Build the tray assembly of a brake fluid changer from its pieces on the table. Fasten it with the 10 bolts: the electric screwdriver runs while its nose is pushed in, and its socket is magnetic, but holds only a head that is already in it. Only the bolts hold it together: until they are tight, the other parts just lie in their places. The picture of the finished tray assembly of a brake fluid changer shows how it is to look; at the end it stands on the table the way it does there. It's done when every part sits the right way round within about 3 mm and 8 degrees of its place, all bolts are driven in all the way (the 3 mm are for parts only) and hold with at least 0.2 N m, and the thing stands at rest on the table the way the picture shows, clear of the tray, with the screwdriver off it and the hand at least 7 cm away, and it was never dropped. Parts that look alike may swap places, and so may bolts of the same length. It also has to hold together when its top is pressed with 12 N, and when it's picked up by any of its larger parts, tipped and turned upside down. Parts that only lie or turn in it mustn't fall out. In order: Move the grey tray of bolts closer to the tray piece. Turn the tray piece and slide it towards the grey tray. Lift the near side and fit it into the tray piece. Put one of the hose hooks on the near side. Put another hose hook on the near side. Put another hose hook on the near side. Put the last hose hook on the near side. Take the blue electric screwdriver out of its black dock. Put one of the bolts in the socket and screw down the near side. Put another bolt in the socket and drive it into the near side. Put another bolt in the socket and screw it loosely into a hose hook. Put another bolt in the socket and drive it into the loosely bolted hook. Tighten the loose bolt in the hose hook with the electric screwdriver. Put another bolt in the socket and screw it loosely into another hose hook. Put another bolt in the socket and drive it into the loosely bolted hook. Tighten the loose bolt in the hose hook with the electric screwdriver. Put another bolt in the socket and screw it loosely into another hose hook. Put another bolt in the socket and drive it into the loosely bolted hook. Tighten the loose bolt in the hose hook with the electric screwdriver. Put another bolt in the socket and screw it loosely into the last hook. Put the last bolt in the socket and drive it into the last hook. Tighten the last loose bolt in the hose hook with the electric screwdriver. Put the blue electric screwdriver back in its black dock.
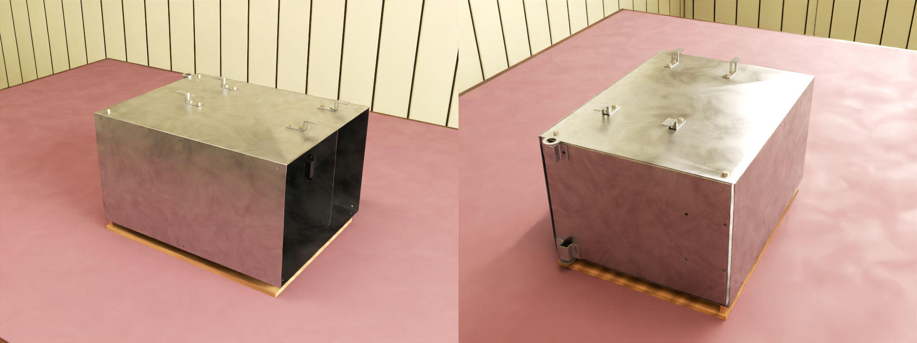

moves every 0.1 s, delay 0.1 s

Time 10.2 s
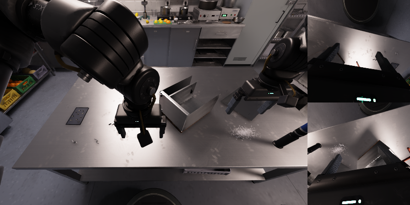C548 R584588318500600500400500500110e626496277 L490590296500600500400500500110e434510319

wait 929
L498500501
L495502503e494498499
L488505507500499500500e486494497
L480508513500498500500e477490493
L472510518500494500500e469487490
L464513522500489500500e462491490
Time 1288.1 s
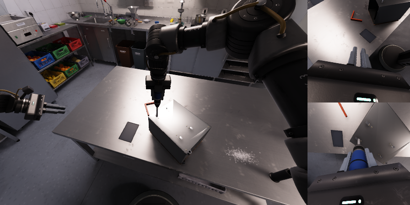C548 R504610357500600501600500500037e553521324 L386617345565567537533519407012e341554256

hold
R501503500
hold
R501503500
hold
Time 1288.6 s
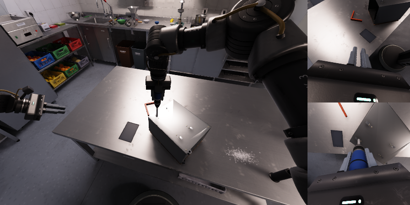C548 R504610357500600501600500500037e554521324 L386617345565567537533519407012e341554256

R500503500
R500503500
R500504500
hold
hold
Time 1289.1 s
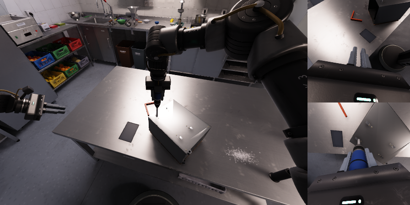C548 R504610358500600501600500500037e553521324 L386617345565567537533519407012e342554256

hold
hold
R501504500
hold
hold
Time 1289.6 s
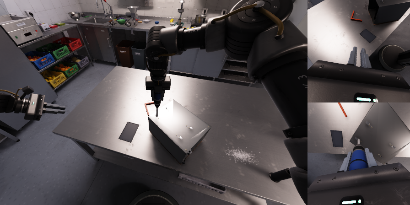C548 R504611358500600501600500500037e554522324 L386617345565567537533519407012e342554256

hold
hold
R500504500
hold
hold
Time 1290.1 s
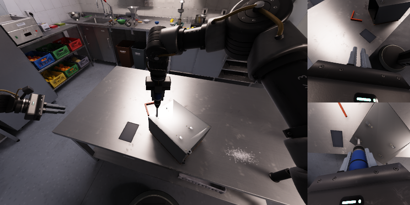C548 R504611358500600501600500500037e553522324 L386617345565567537533519407012e341554256

hold
hold
hold
hold
R501504500
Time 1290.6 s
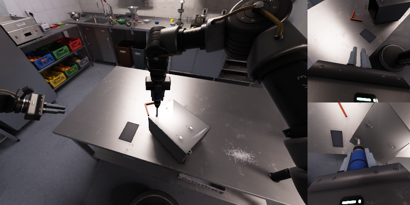C548 R504611358500600501600500500037e553522324 L386617345565567537533519407012e341554256

hold
hold
hold
R500504500
hold
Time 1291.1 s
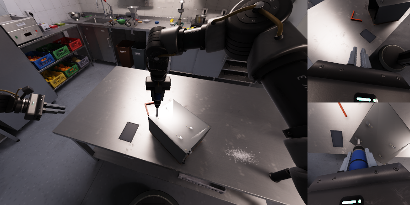C548 R504611358500600501600500500037e554522324 L386617345565567537533519407012e341554256

hold
hold
hold
hold
hold
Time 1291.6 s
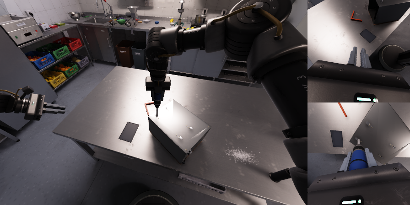C548 R504611358500600501600500500037e553522324 L386617345565567537533519407012e341554256

hold
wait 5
R501501500
R501497500
R502492499
R503490497
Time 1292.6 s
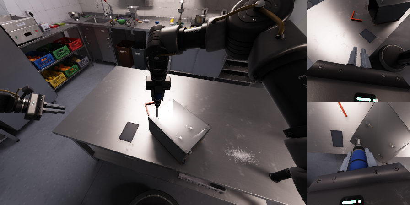C548 R504610357500600501600500500037e554521324 L386617345565567537533519407012e342554256

R505490494
R506494491
R505500492
R503503496
R501506499
